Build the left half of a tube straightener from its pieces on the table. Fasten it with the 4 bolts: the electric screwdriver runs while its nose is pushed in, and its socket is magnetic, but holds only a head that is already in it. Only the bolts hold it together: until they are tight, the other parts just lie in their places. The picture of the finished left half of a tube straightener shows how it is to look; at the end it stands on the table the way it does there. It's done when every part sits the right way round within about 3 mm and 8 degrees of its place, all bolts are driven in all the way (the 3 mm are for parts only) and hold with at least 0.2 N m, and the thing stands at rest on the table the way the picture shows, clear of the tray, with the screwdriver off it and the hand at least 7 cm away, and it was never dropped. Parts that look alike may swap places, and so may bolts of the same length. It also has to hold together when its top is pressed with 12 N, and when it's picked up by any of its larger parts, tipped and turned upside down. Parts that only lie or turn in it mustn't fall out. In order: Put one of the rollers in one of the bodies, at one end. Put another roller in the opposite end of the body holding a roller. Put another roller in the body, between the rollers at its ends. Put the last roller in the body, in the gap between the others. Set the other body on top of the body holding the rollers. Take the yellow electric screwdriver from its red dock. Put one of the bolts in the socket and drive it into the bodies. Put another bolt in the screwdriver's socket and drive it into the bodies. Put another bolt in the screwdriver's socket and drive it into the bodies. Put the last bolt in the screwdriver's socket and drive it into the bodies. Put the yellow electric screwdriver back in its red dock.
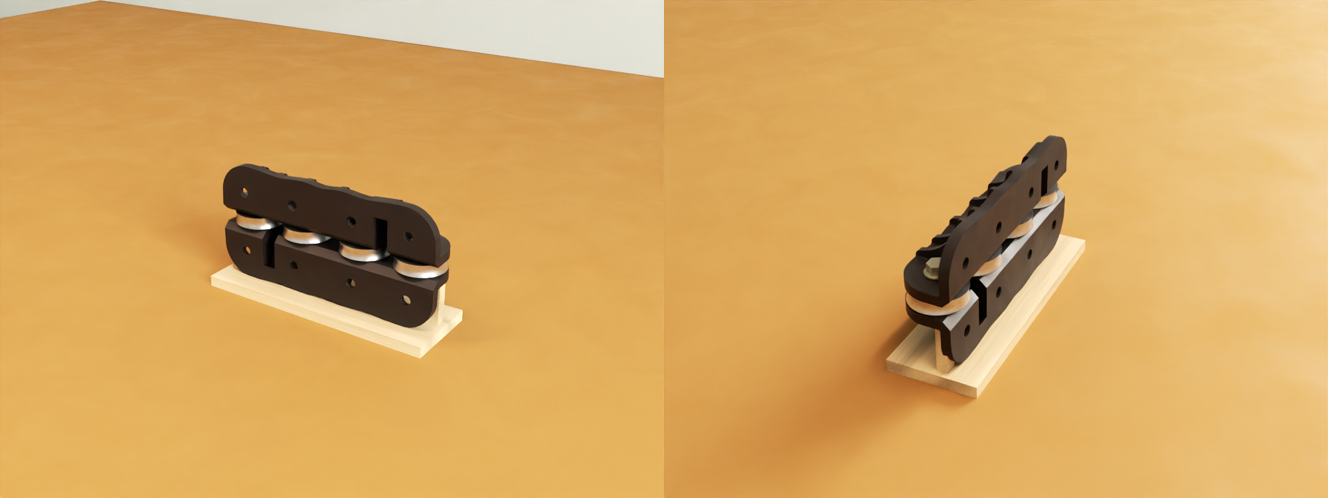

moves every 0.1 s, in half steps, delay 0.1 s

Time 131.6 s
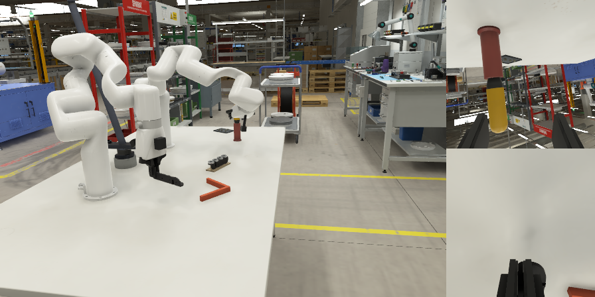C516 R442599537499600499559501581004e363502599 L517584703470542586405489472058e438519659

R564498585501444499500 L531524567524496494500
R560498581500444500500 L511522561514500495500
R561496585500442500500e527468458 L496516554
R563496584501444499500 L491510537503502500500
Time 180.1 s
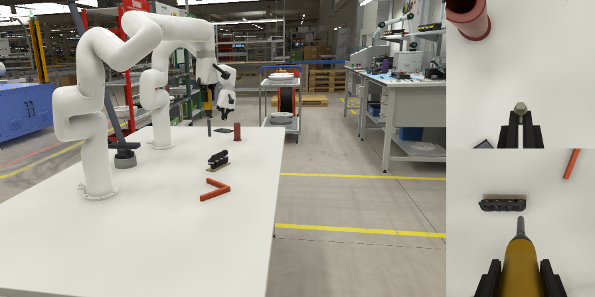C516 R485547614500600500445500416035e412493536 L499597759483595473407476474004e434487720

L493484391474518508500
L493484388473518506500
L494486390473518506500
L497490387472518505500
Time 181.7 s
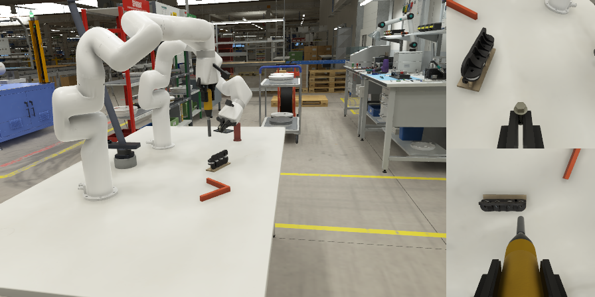C516 R485547614500600500445500416035e412493536 L495593667451550428413477543004e445492704

L496510394469506496500
L497510395469506496500e531532460
L496510397470506498500
L491512395470504498500
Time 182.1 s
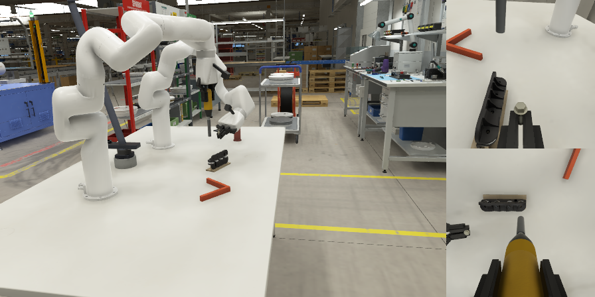C516 R485547614500600500445500416035e412493536 L495595644448534422415489552004e452498696

L488510406476502498500
L482510423484500498500
L478508436490500498500
L472508444494500500500
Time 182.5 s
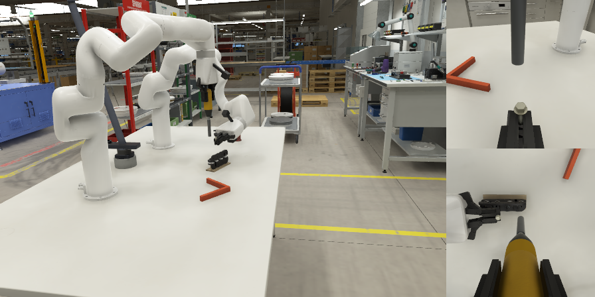C516 R485547614500600500445500416035e412493536 L491597625446522419417499555004e456504690

L477504458
L481504471
L489500483
hold
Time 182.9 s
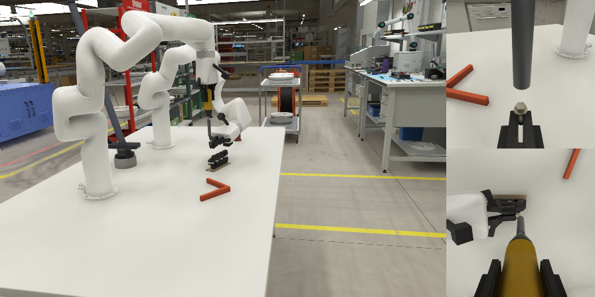C516 R485547614500600500445500416035e412493536 L487598617446520419417500555004e455504687

L499500499
hold
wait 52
R501502501
R503512503
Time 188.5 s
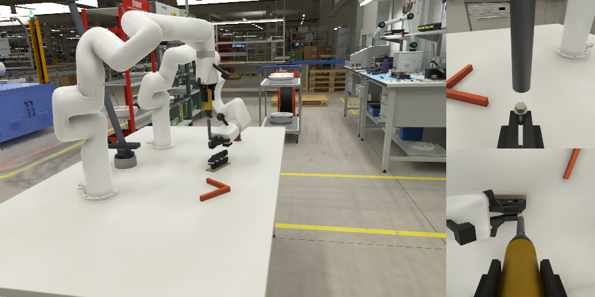C516 R485547614500600500445500416035e412493536 L486598616446521418417500555004e454504687

R503522503
R501518501
R500512500 L500498500
R500508500 Le496500493
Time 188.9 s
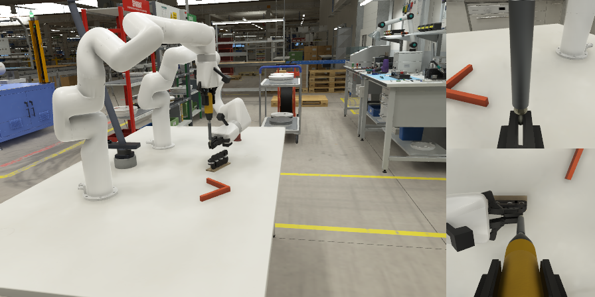C516 R485551614500600500445500416035e413493536 L486598616446521418417500555004e454504687

R499508501
R500510500
R500510500
R499510499
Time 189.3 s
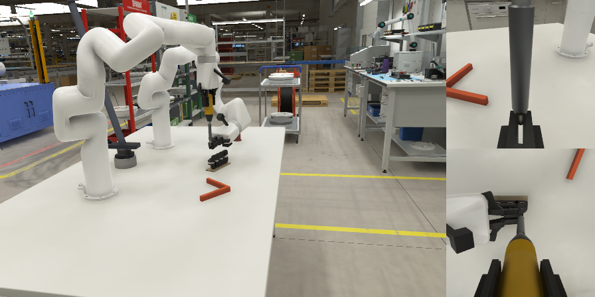C516 R485552614500600500445500416035e413494536 L486598617446521419417499555004e454504686

R497510500
L500494500497500500500
hold
R499510499
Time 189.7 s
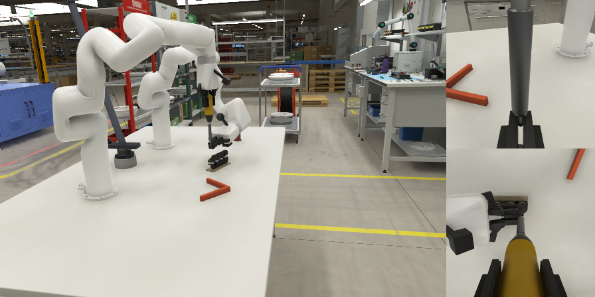C516 R485553614500600500445500416035e413494536 L486598617446521419417500555004e454504686

hold
hold
R497506500
hold
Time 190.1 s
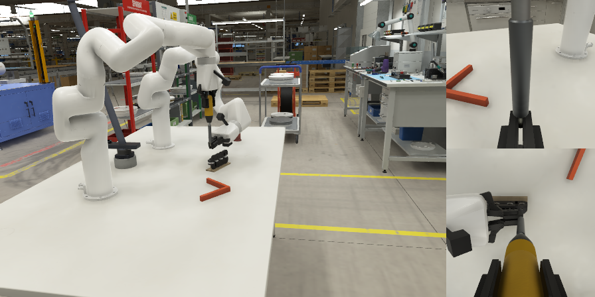C516 R485553614500600500445500416035e413494535 L486598617446521418417500555004e454504686

hold
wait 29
L500500497500500500538
R499498499
R500496500 L500498500
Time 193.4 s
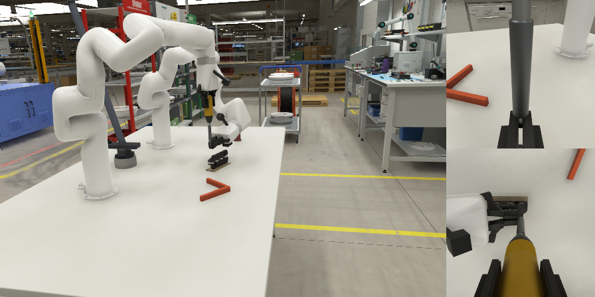C516 R485554614500600500445500416035e413494535 L486598616446521418417500555004e454504686

hold
L503502509
L511504517
R499502501 L522510532504500499500
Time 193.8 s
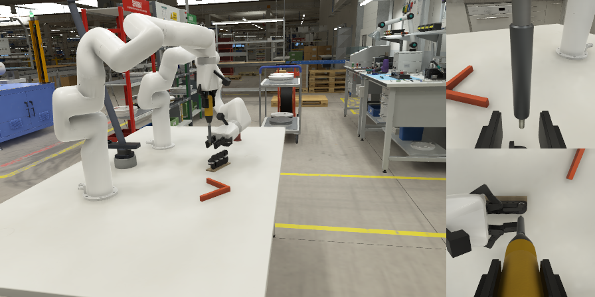C516 R485553614500600500445500416035e413494535 L486598617446520418417500555039e454504686

R500512500 L530520546510500493500
R500522500 L534530553513500490500
R500528500 L540534559514498489500
R499532501 L537538556516498491500
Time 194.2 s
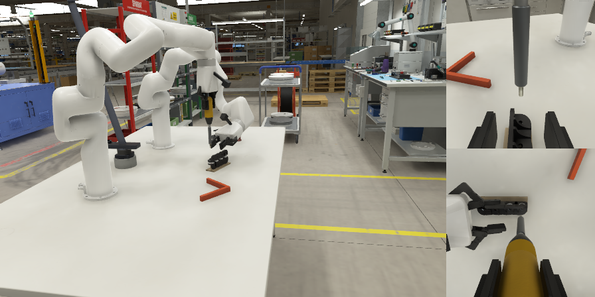C516 R485556614500600500445500417035e413494535 L492601625447527420417500555044e456505688

R500532500 L527536540514500492500
R499530499 L514540523509502495500
R499522499 L510542513504500496500
R499514499 L503538506
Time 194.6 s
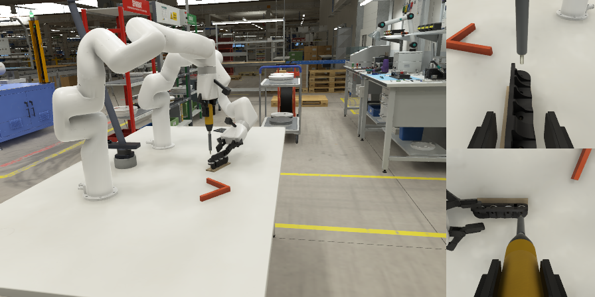C516 R485563614500600500445500416035e414494534 L498610634449538422416500555044e459507688

L497530497501500499500e507516485
L499522499
R501496501 L500510497
hold
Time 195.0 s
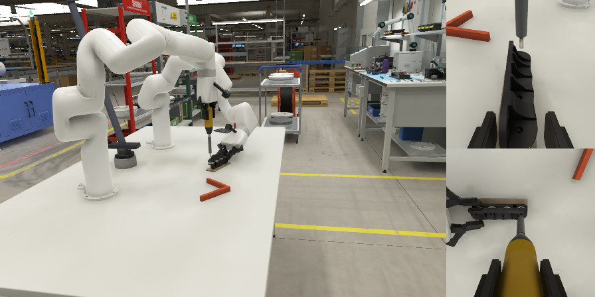C516 R485566614500600500445500416035e414495534 L498616635450539423416500555044e461511686

hold
L499500501500500500460
L500500500500500500460
L500500500500500500460
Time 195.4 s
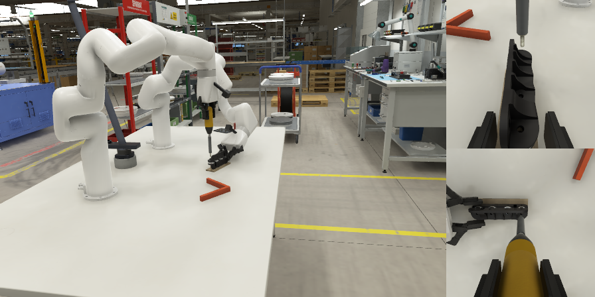C516 R485565614500600500445500416035e414494534 L498617635450539423416501555044e461511685

hold
hold
hold
hold
L501498501500500500461
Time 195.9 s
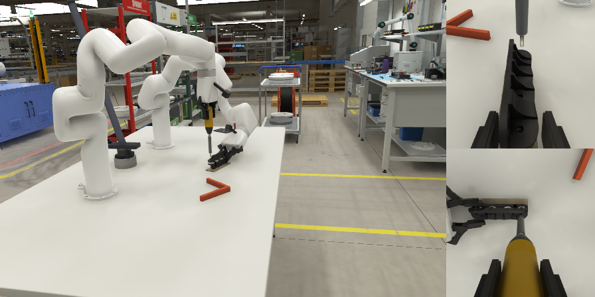C516 R485565614500600500445500416035e414494534 L498617635450539423416501555035e461511685

hold
hold
hold
hold
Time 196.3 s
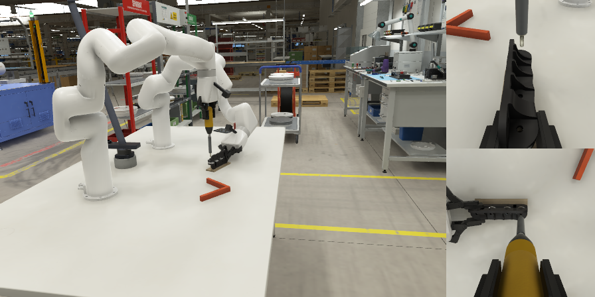C516 R485565614500600500445500416035e414494534 L498617635450539423416501555028e461511686

hold
hold
hold
hold
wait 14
